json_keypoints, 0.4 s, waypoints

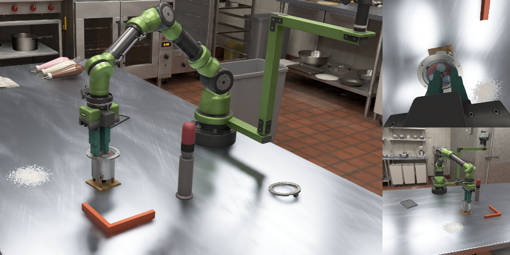R 490 121 111, 0 0 -100, 99 16 0, 20. Camera 1037 1230 657, -57 -74 -36, -81 59 6
{"arm": {"points": [490.5, 121.8, 230.6, 470.6, 118.1, 110.7, 509.8, 124.6, 110.6]}}

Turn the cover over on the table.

{"arm": {"points": [477.4, 127.9, 261.0, 454.8, 124.2, 141.0, 500.0, 131.3, 141.0]}}
